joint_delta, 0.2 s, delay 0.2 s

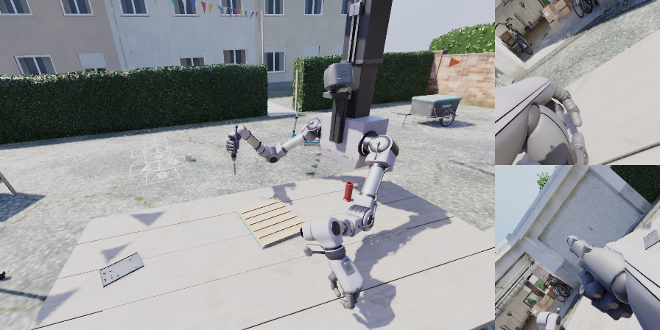R joints 41 32 98 108 -70 48, 565 -198 345, -28 96 2, 96 28 5, 0, tips 65 95 80, 21 35 64, 5 32 59, -11 30 58, -28 41 70. L joints 40 19 71 -22 -103 72, 556 528 45, 0 0 -100, 0 -100 0, 1, tips 16 -35 108, 22 -58 110, 5 -44 74, -11 -40 66, -27 -38 60. Torso joints 292. Base. Camera 994 843 734, -37 -83 -41, -90 42 -5

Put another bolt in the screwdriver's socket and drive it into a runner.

R502502498501496498500t499501500i500502497m500504497r500502497l500501499 L500498501499498500500t500500500i500500500m500500500r500500501l500500501 B589541392
